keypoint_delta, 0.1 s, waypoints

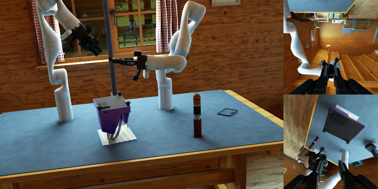R -232 139 1342, 58 80 16, -59 27 76, 40. L -139 194 1340, -98 -15 -10, 10 1 -99, 13. Camera 599, -2 27 96, 100 8 0

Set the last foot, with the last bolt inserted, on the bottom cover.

R493486499494504484514492499 L490502499499500511501500485
